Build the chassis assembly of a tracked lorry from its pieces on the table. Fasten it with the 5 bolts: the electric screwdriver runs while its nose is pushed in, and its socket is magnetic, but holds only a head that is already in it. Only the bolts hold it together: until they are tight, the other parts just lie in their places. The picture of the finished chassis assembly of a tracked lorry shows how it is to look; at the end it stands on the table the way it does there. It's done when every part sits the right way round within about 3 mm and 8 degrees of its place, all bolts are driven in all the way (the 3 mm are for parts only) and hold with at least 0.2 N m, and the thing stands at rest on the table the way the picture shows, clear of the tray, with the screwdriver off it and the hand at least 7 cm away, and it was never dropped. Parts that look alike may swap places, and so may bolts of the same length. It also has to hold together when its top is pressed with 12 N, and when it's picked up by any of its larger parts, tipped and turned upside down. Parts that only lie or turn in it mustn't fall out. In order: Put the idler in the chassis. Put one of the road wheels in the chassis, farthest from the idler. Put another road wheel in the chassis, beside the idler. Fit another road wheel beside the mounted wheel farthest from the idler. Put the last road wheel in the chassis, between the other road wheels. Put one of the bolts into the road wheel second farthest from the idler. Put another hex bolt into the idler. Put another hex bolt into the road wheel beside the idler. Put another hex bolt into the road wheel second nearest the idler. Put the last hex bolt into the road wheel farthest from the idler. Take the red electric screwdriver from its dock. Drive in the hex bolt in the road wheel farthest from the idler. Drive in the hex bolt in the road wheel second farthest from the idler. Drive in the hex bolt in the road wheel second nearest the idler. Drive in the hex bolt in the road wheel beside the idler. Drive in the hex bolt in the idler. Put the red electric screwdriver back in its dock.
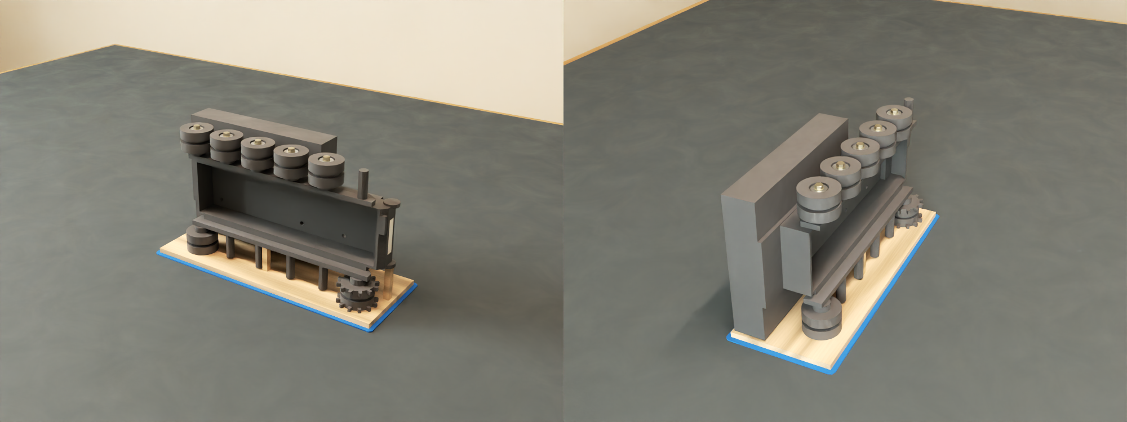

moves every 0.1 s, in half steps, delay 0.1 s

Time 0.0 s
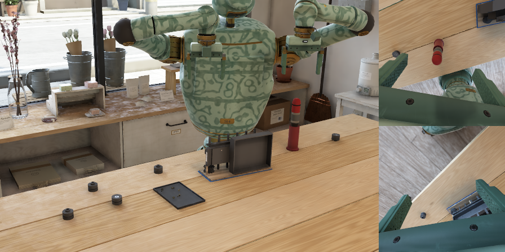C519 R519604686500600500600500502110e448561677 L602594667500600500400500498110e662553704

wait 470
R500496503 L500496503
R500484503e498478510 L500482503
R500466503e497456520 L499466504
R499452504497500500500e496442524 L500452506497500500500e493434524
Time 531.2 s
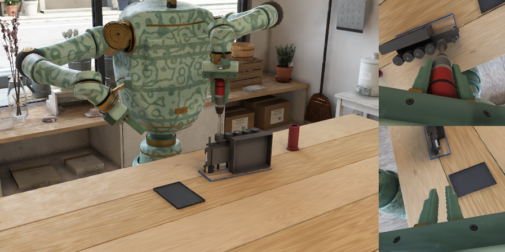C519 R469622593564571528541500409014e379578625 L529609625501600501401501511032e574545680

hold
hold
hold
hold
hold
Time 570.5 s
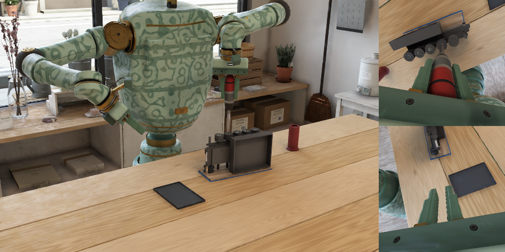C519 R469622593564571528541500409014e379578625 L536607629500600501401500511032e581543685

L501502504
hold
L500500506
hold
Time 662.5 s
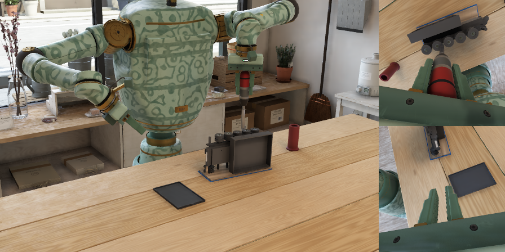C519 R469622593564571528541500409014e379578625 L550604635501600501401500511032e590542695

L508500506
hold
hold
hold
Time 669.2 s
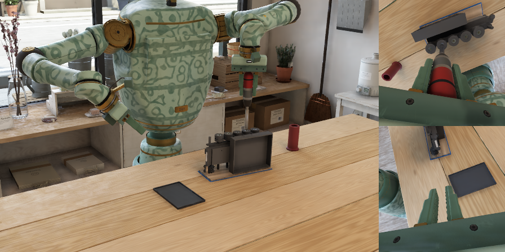C519 R469622593564571528541500409014e379578625 L552606637501600501401501511032e592543696

L500504503
L500502503
L500502500
hold
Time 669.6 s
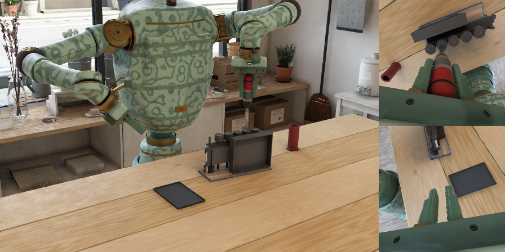C519 R469622593564571528541500409014e379578625 L552607637501600501401501511032e592543696

hold
L501500501
L501500504
hold
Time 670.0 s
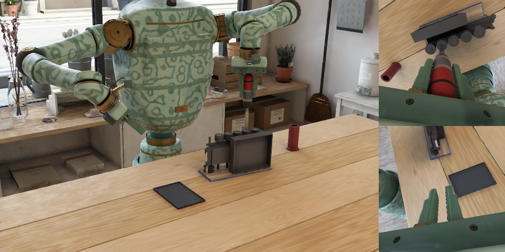C519 R469623593564571528541500409014e379578625 L552607637500600501401500511032e592543696

L499500501
L497500500
L497502500
hold
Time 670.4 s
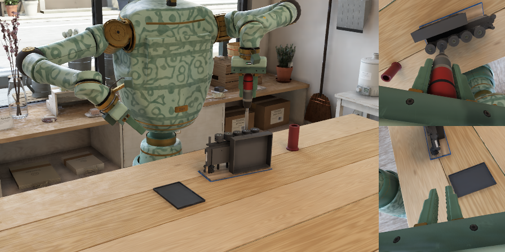C519 R469622593564571528541500409014e379578625 L552607637501600501401501511032e592543696

L500500500
L501500501
hold
hold
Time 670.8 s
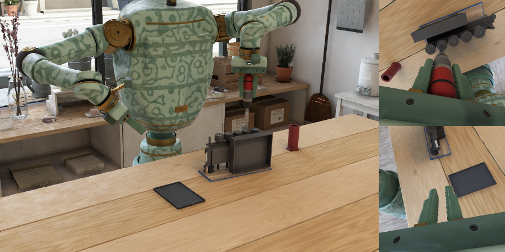C519 R469623593564571528541500409014e379578625 L552607637501600501401501511032e592543696

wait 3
L499502501
L499504501
L500508500
L500510500
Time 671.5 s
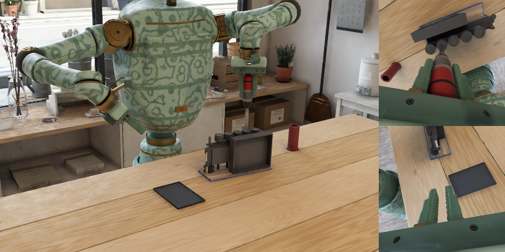C519 R469622593564571528541500409014e379578625 L552607637501600501401501511032e592543696

L501510501
L500510503
hold
L500508500
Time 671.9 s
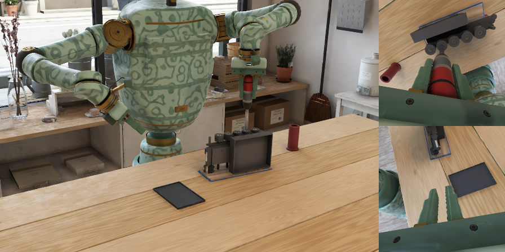C519 R469622593564571528541500409014e379578625 L552608637501600500401501511032e592544696

L500508500
hold
hold
L500510500
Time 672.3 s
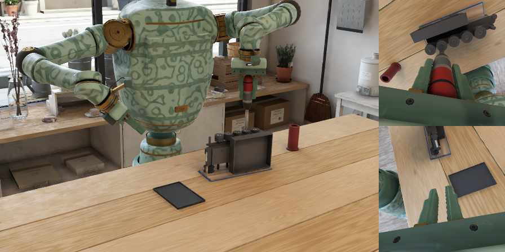C519 R469622593564571528541500409014e379578625 L552608637501600501401501511032e592544696

hold
hold
hold
hold
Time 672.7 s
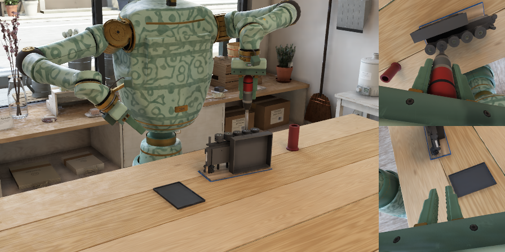C519 R469622593564571528541500409014e379578625 L552608637501600501401501511032e592544695

hold
hold
hold
hold
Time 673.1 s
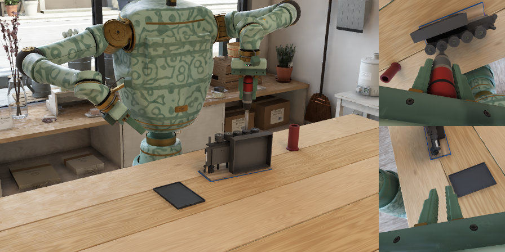C519 R469622593564571528541500409014e379578625 L552609637501600501401501511032e592544695

L500508503
hold
L500510500
hold
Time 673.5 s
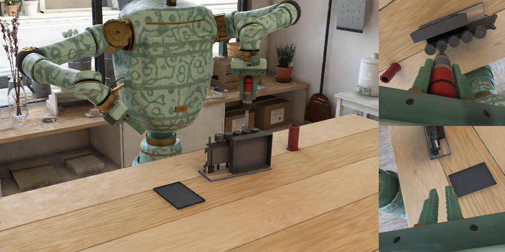C519 R469622593564571528541500409014e379578625 L552609637501600500401501511032e592544696

hold
hold
hold
hold
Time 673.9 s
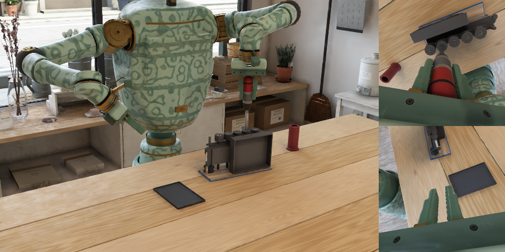C519 R469622593564571528541500409014e379578625 L552609637501600501401501510032e592544695

hold
hold
hold
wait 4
Le500498500
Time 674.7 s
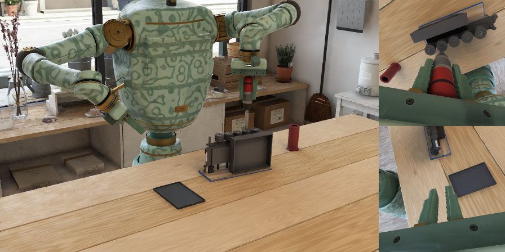C519 R469622593564571528541500409014e379578625 L552609637501600501401501511032e592544695

hold
hold
hold
L500510503
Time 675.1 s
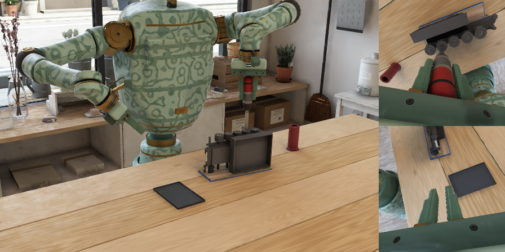C519 R469622593564571528541500409014e379578625 L552609637501600501401501511032e592543695

hold
hold
hold
hold
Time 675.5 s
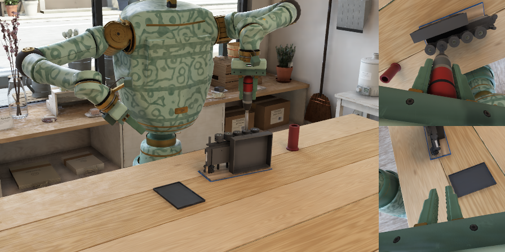C519 R469622593564571528541500409014e379578625 L552609637501600500401501511032e592543696

hold
hold
hold
hold
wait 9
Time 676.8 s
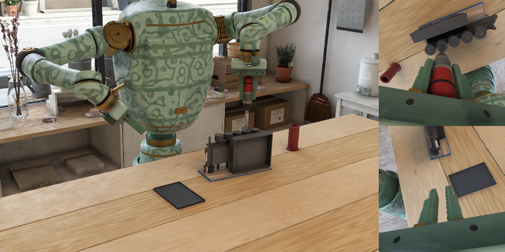C519 R469622593564571528541500409014e379578625 L552609637501600500401501511032e592543696

hold
hold
hold
hold
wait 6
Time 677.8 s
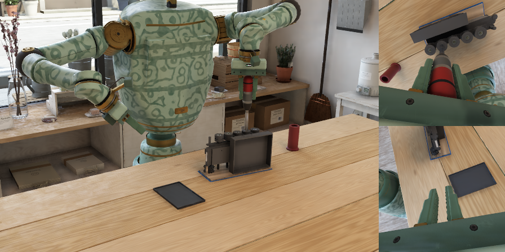C519 R469622593564571528541500409014e379578625 L552609637501600500401501511032e592543696

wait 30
L500508500
L500506500
L499502501
L499498501
L499494501
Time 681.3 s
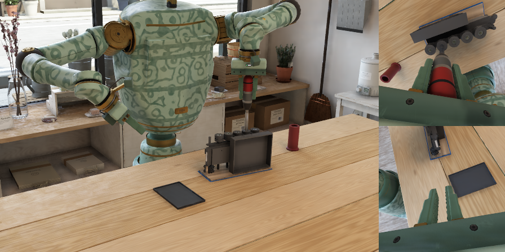C519 R469622593564571528541500409014e379578625 L552608637501600501401501511032e592543696

L501490501
L503486503
L507480504
L514482509
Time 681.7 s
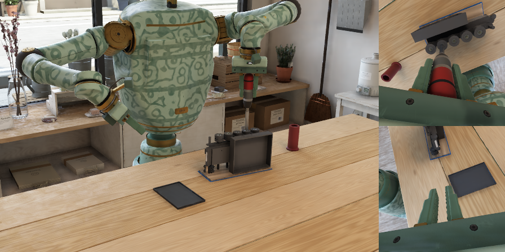C519 R469622593564571528541500409014e379578625 L553606637500600501401500511032e592542696

L523488512
L527492513
L525496514
L520498512
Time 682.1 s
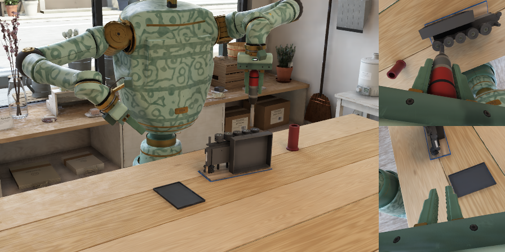C519 R469622593564571528541500409014e379578625 L558604640501600501401500511032e595541701

L513500507
hold
hold
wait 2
L499498501500502500500
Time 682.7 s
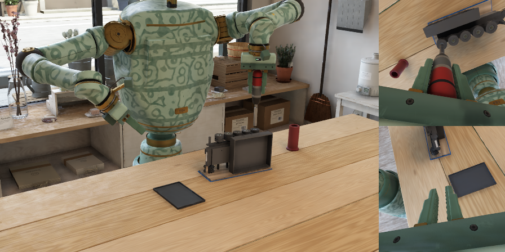C519 R469622593564571528541500409014e379578625 L560605640501600501401501511032e596542702

hold
L499498501500500500500
hold
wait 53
L500498508493500499500
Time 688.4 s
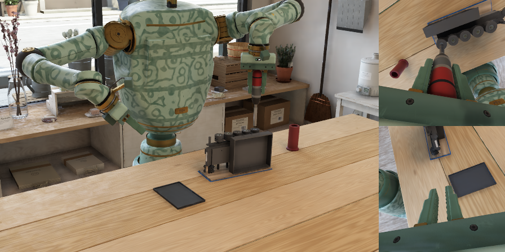C519 R469622593564571528541500409014e379578625 L560605640501600501401501512032e596542702

L500498517486500497500
L498498521483500497500
L497498523484500498500
L497498514490500498500
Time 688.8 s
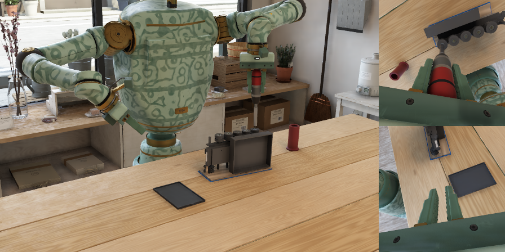C519 R469622593564571528541500409014e379578625 L560605643502600492401503512032e599542706

L497498506
hold
hold
hold
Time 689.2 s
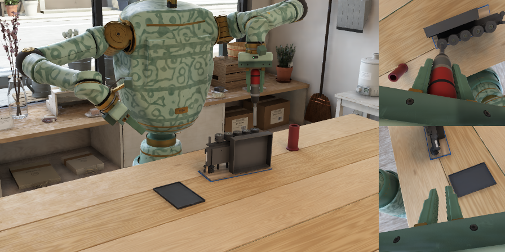C519 R469623593564571528541500409014e379578625 L559605645503599488401504511032e601542709

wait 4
L500500503
L501504501497500500500
L500504500
L500504500500500500500
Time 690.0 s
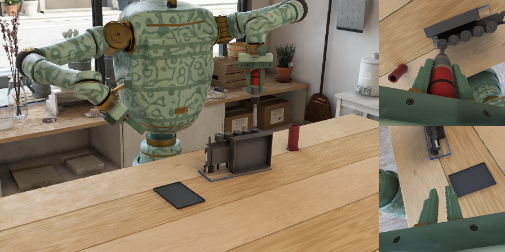C519 R469622593564571528541500409014e379578625 L559606645503599487401504511032e601543709

L500504500
L500504500
L499504501
L499502501
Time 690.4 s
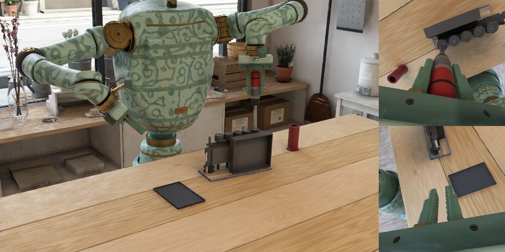C519 R469622593564571528541500409014e379578625 L559607645503599487401504511032e601543709

hold
hold
L500502500
L500500500
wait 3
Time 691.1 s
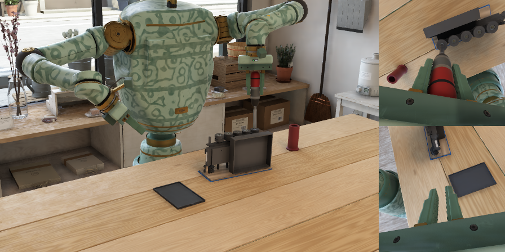C519 R469622593564571528541500409014e379578625 L559607645503599488401504511032e601544709

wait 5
L501498499503500500500
L501496496504500501500
L501496496506500500500
L501498493507500501500
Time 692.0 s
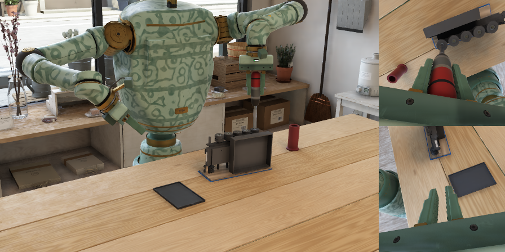C519 R469623593564571528541500409014e379578625 L560607644502599490401503512032e601544708

L503498492508500500500
L500498492508500500500
L503498492508500500500
L501498493508500500500
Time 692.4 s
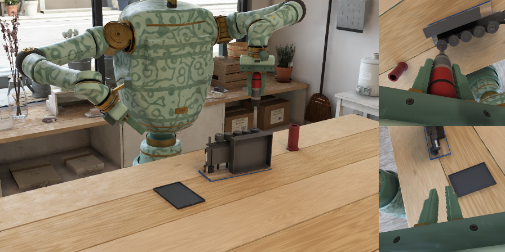C519 R469622593564571528541500409014e379578625 L560607642501600497401501512032e598543704

L503498494506500500500
L501498496503500500500
hold
hold
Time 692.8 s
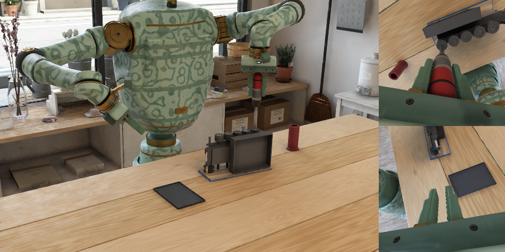C519 R469622593564571528541500409014e379578625 L560607640500600501401500512032e597543702

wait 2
L501500501
L501504501
L501508501
L500512500501500499500
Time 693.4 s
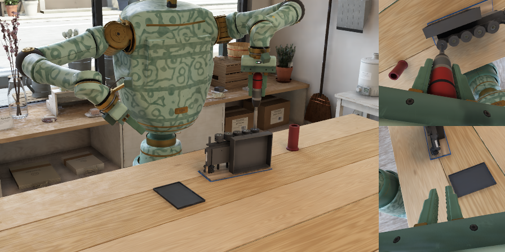C519 R469622593564571528541500409014e379578625 L560607641500600500401500512032e597543702

L500512500
hold
L501510501
hold
